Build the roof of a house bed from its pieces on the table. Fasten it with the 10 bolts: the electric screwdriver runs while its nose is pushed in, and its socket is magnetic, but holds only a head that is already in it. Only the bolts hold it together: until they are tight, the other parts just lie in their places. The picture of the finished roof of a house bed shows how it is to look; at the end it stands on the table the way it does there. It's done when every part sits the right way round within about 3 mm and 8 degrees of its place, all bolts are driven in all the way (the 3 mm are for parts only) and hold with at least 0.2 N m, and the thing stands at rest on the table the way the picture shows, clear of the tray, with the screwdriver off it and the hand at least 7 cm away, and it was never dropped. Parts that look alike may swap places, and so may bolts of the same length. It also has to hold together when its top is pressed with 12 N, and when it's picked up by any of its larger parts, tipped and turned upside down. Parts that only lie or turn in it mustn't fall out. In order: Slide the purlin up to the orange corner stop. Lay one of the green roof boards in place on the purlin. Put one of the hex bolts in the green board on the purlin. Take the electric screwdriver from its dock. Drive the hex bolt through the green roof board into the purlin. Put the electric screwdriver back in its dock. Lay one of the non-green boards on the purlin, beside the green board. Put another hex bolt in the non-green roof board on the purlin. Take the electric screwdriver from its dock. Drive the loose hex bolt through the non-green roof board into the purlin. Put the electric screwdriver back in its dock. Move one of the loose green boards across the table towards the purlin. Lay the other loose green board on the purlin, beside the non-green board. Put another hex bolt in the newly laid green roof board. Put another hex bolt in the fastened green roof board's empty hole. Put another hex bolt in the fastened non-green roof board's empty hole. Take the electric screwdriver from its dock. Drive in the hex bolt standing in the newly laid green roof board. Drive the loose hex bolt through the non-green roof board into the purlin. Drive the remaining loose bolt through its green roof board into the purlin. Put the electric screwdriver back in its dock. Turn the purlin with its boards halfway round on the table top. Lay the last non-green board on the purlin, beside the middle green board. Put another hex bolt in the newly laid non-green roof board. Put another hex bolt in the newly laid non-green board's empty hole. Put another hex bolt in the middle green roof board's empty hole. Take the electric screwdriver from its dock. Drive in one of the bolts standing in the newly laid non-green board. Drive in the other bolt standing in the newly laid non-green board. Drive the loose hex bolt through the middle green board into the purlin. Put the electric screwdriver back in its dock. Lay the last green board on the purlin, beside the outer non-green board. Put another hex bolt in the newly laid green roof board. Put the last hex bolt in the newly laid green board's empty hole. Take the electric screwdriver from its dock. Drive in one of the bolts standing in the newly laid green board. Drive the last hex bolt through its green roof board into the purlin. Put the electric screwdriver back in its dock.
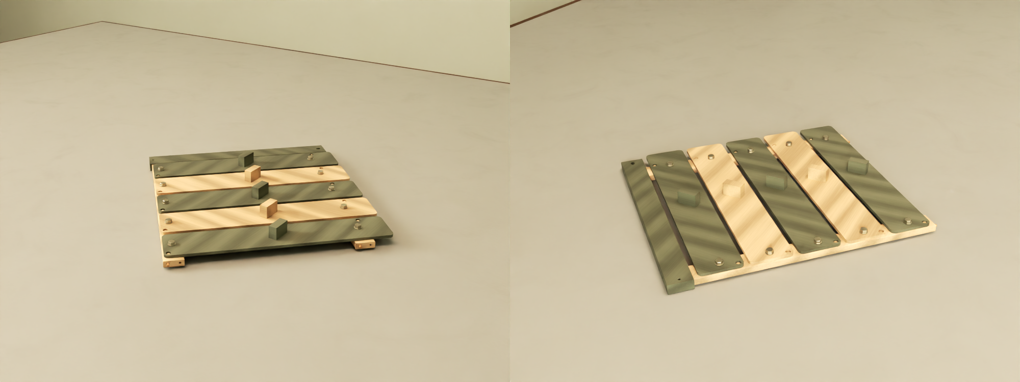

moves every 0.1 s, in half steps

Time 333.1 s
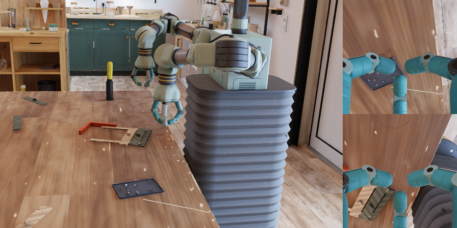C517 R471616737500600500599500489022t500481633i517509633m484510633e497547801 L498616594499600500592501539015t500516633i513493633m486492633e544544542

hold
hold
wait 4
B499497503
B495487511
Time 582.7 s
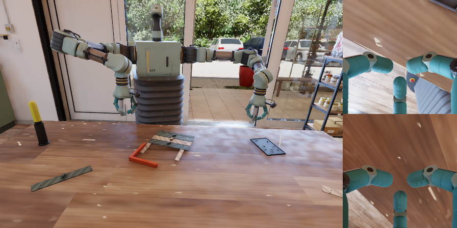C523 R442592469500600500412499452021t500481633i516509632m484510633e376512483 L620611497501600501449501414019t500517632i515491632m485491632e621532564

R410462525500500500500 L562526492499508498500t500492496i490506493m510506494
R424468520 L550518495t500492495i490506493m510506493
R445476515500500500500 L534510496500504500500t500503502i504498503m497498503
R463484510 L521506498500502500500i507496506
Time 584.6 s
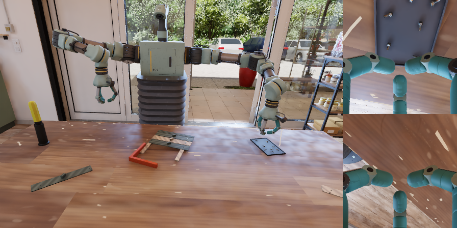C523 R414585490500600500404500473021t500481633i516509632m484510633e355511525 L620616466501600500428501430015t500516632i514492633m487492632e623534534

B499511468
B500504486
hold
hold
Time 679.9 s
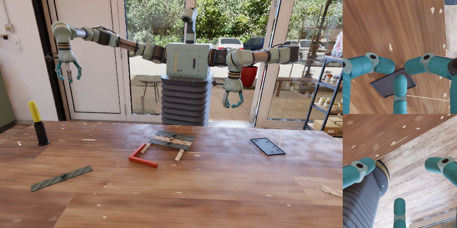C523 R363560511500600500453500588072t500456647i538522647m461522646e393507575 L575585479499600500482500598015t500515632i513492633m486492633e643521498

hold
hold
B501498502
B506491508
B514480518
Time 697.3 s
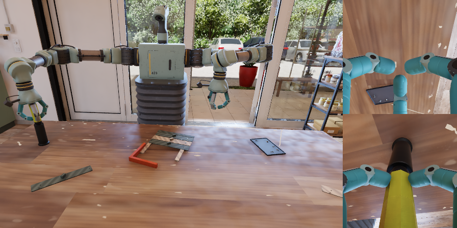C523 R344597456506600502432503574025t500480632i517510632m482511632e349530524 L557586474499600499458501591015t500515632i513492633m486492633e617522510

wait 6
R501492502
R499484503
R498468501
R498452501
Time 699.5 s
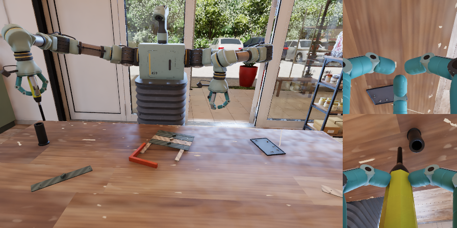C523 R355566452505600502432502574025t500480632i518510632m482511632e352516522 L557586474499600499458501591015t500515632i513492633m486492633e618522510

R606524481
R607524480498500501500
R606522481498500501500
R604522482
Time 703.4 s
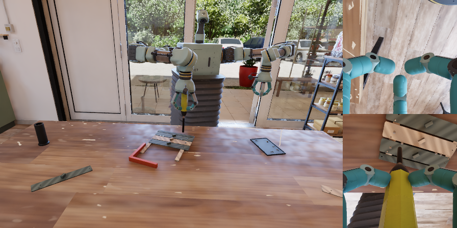C523 R515585466501600500416500554025t500479632i517510632m482510632e456525505 L637586533499600499436501577015t500515632i513492633m486492633e687521582

hold
R501494504
hold
hold
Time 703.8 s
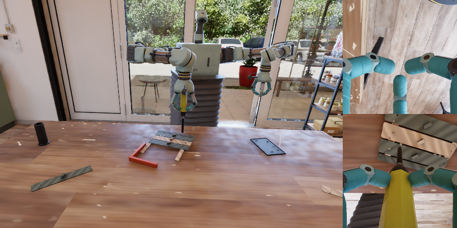C523 R515585466501600500416501554025t500479632i517510632m482510632e455525504 L637586533500600499436501577015t500515632i513492633m486492633e687522583

hold
hold
hold
hold
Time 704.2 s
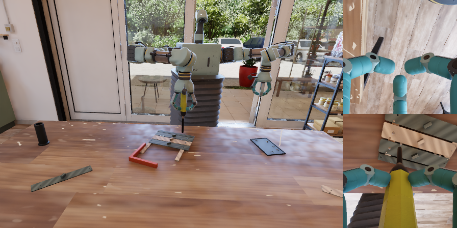C523 R515585466501600500416501554025t500479632i517510632m482510632e455525504 L637586533500600499436501577015t500515632i513492633m486492633e687522583

hold
hold
hold
hold
hold
Rt500510494
hold
hold
hold
hold
hold
hold
hold
hold
Ri488491492m512493492
hold
hold
hold
hold
hold
hold
hold
hold
hold
Ri487491491
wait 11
Ri488491491m511493492
hold
hold
hold
hold
hold
hold
hold
R498500501
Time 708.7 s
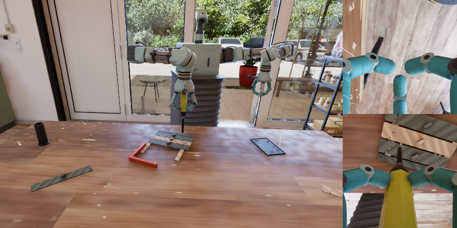C523 R515585466501600500416501554025t500479632i517510632m482510632e455525504 L637586533500600499436501577015t500515632i513492633m486492633e687522583

R497506502503500501500
R496516501
R496520501504500499500
R498520501504500499500
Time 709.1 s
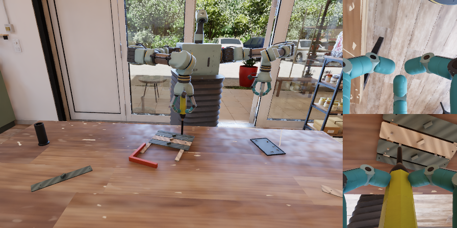C523 R514588466501600503416499554025t500479632i517510632m482510632e456526504 L637586533500600499436501577015t500515632i513492633m486492633e687522583

R498516501
R499508503
R498502504
hold
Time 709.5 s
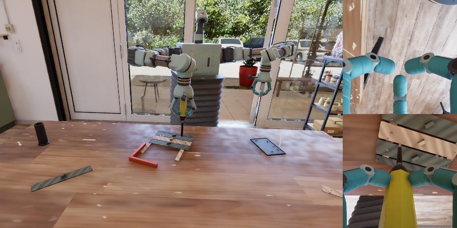C523 R514591466501600504416499554025t500479632i517510632m482510632e456528504 L637586533500600499436501577015t500515632i513492633m486492633e687522583

hold
hold
hold
hold
hold
hold
hold
hold
hold
hold
hold
Ri488490491
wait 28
R500498500
R500504500
R499510498
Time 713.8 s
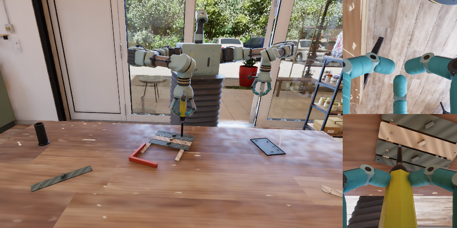C523 R514591465501600504416499554025t500479632i517510632m482510632e456528504 L637586533500600499436501577015t500515632i513492633m486492633e687522583

R499512498
R499510498
R499508498
R498504501500500500500
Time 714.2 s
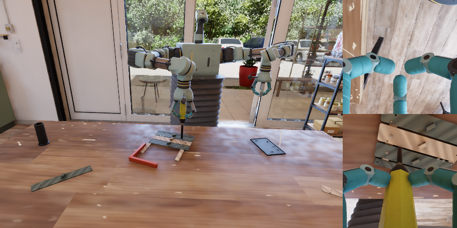C523 R514594465501600504416499554025t500479632i517510632m482510632e456530504 L637586533500600499436501577015t500515632i513492633m486492633e687522583

R498504501
R498502501t501510493
R498502501
hold
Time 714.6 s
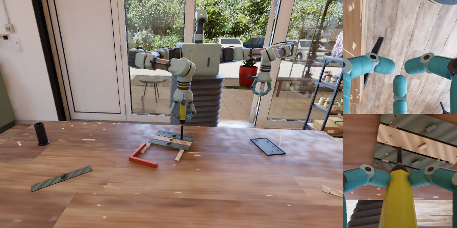C523 R514595465501600504416499554025t500479632i517510632m482510632e456530503 L637586533500600499436501577015t500515632i513492633m486492633e687522583

hold
hold
hold
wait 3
R498502501
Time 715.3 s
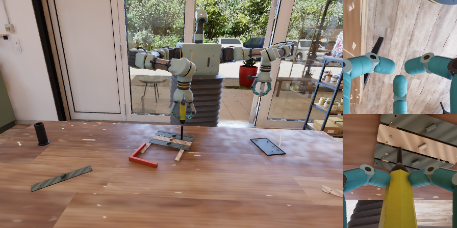C523 R514595465501600504416498554025t500479632i517510632m482510632e457530503 L637586533500600499436501577015t500515632i513492633m486492633e687522583

R498504501
hold
R498504504
R498504504500500500500
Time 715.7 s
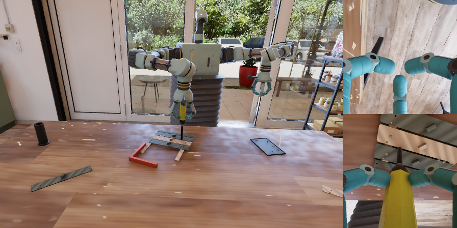C523 R514595465501600504416498554025t500479632i517510632m482510632e457531503 L637586533499600499436501577015t500515632i513492633m486492633e687522583

R498506504
hold
hold
R498506501i489490492
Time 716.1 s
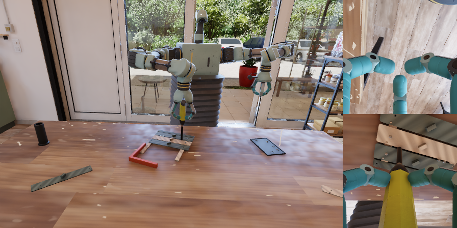C523 R514596465501600504416498554025t500479632i517509632m482510632e457531503 L637586533499600499436501577015t500515632i513492633m486492633e687522583

hold
hold
R498504501
R498506501
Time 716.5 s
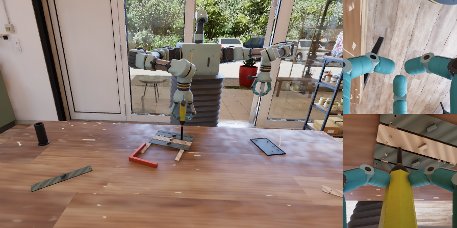C523 R514596465501600504416498554025t500479632i517509632m482510632e457531503 L637586533500600499436501577015t500515632i513492633m486492633e687522583

hold
R499506503i488490492
hold
R496506505
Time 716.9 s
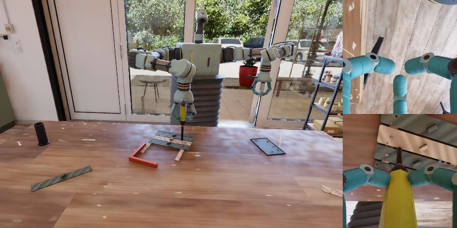C523 R515596464501600504416499554025t500479631i518509632m482510632e457531503 L637586533499600499436501577015t500515632i513492633m486492633e687522583

hold
R495506503t500510494
hold
hold
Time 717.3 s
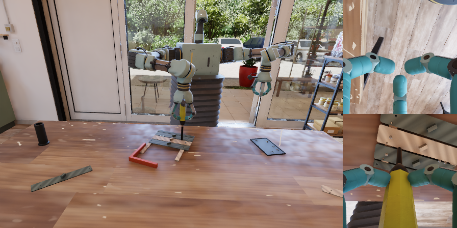C523 R514596465501600504416499554025t500479632i518509632m482510632e456531503 L637586533499600499436501577015t500515632i513492633m486492633e687522583

hold
hold
hold
hold
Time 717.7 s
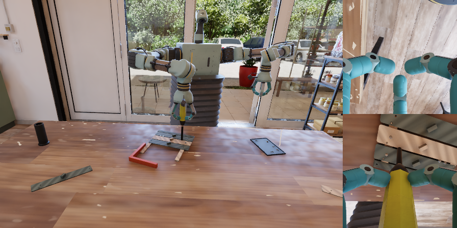C523 R514596465501600504416499554025t500479632i518509632m482510632e456531503 L637586533499600499436501577015t500515632i513492633m486492633e687522583

hold
Re508496497
hold
R498500501
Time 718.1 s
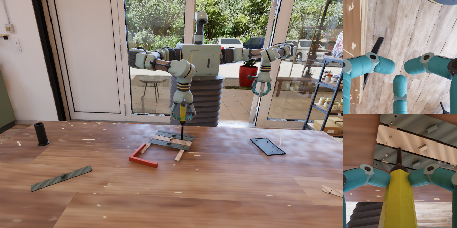C523 R514596465501600504416499554025t500479631i518509632m482510632e457531503 L637586533499600499436500577015t500515632i513492633m486492633e687523583

R498492501i488491492
R497488502
R498484504
R499478503t501511494
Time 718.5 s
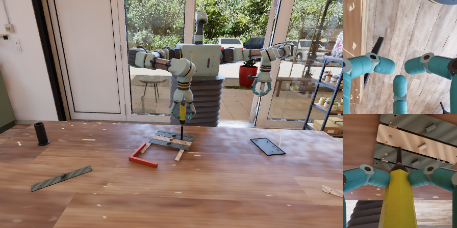C523 R514595465501600504416498554025t500479632i517509632m482510632e457529503 L637586533500600499436500577015t500515632i513492633m486492633e687522583

R501472502
R500476500
R499482496
R499488481
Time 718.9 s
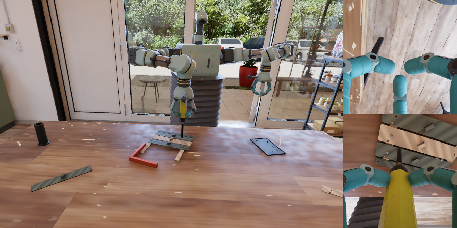C523 R514591464501600504416498554025t500479632i517509632m482510632e457527504 L637586533500600499436501577015t500515632i513492633m486492633e687522583

R501490466
R501490448
R503490440
R504492442
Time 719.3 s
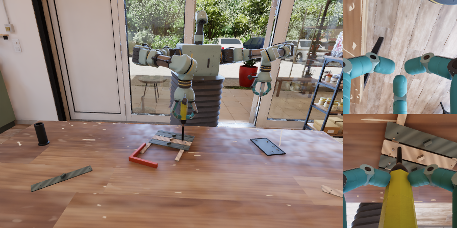C523 R515590454501600505416498554025t500479632i517509632m482510632e463526501 L637586533500600499436501577015t500515632i513492633m486492633e687522583

R503494452m510492492
R501496470
R500498486500500500500
hold
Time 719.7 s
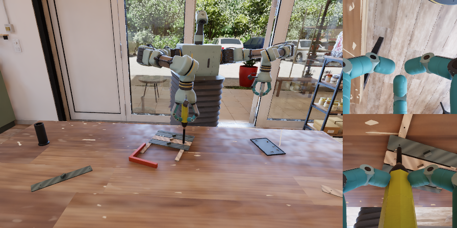C523 R515591448501600505416498554025t500479632i517509632m482510632e469527499 L637586533500600499436501577015t500515632i513492633m486492633e687522583

R498496501
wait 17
Ri489490491
hold
hold
hold
hold
Rm510493493
hold
hold
hold
hold
hold
hold
hold
hold
hold
Rt500511493
hold
hold
hold
hold
hold
hold
hold
hold
hold
hold
hold
hold
R498498501
R498502501
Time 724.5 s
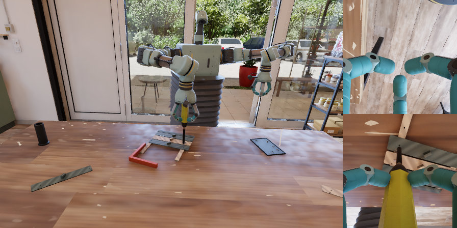C523 R515591448501600505416498554025t500479632i517509632m482510632e469527499 L637586533500600499436501577015t500515632i513492633m486492633e687522583

R498504501
R498502501
R500500500
R498498501
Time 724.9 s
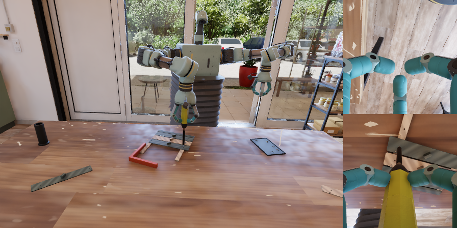C523 R515592447501600505416498554025t500479632i517509632m482510632e469527499 L637586533500600499436501577015t500515632i513492633m486492633e687522583

R498498501
R498498501
hold
R501498502
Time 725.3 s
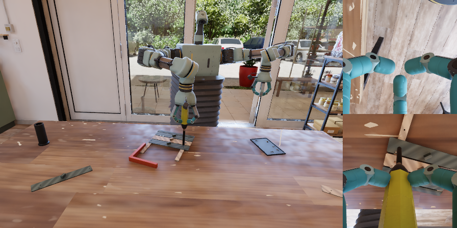C523 R515592447501600505416498554025t500479632i517509632m482510632e470528499 L637586533500600499436501577015t500515632i513492633m486492633e687522583

R501498504
hold
R497498507
R496498505
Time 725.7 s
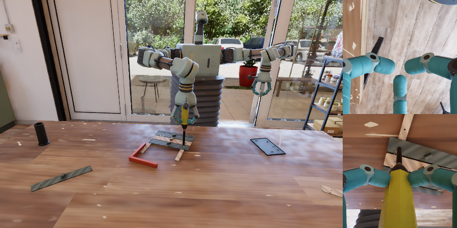C523 R515593447501600505416498554025t500479632i517509632m482510632e470528499 L637586533500600499436501577015t500515632i513492633m486492633e687522583

R495498503
R496498501
R497498499
R499498498
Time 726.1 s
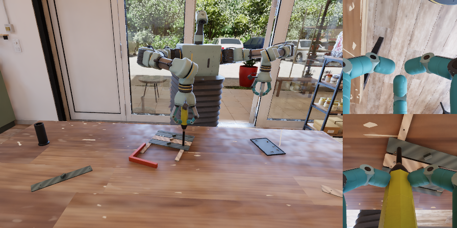C523 R515593447501600505416498554025t500479632i517509632m482510632e469528499 L637586533500600499436501577015t500515632i513492633m486492633e687522583

R502498499
R504498502
R503498505
R500498507
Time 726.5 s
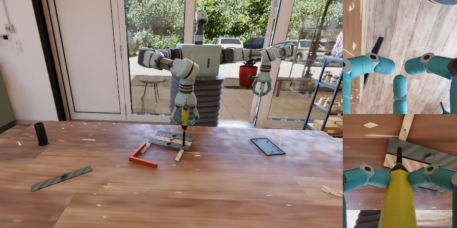C523 R516594447500600505416498554025t500479632i517509632m482510632e470528499 L637586533500600499436501577015t500515632i513492633m486492633e687522583

R497498507
R495496506
R493496504
R494498499t500510493
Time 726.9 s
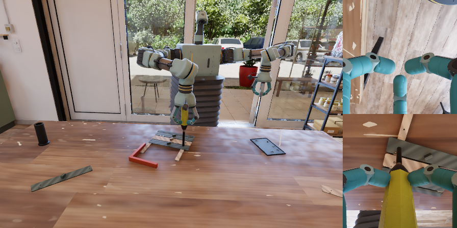C523 R515594448501600505416498554025t500479632i517509632m482510632e469528499 L637586533500600499436501577015t500515632i513492633m486492633e687522583

hold
R500498500t500511493
R502496503
hold
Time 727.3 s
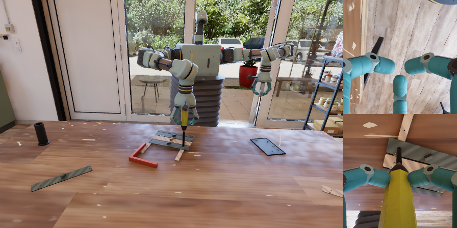C523 R515594447501600505416498554025t500479632i517509632m482510632e469529499 L637586533500600499436501577015t500515632i513492633m486492633e687522583

hold
hold
hold
Re512484499
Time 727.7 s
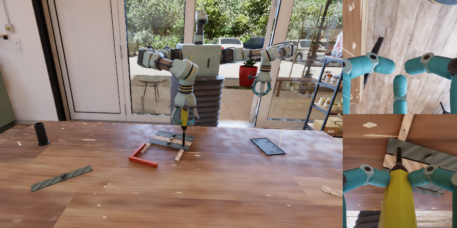C523 R515594447501600505416498554025t500479632i517509632m482510632e469529499 L637586533500600499436501577015t500515632i513492633m486492633e687522583

hold
R498498501
hold
hold
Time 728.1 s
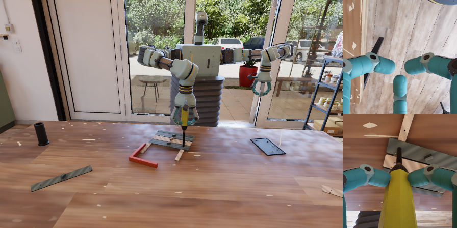C523 R515594447500600505416498554025t500479632i517509632m482510632e470527499 L637586533499600499436501577015t500515632i513492633m486492633e687523583

R498500504
hold
hold
R498500501
hold
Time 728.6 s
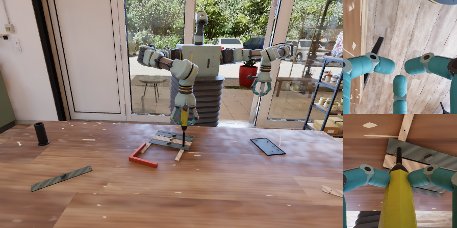C523 R515594447501600505416498554025t500479632i517509632m482510632e470527499 L637586533499600499436501577015t500515632i513492633m486492633e687523583

hold
hold
hold
hold
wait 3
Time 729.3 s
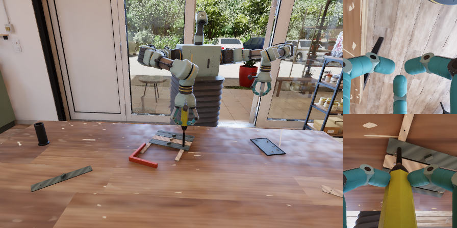C523 R515594447500600505416498554025t500479632i517509632m482510632e470527499 L637586533499600499436501577015t500515632i513492633m486492633e687523583

hold
hold
hold
hold
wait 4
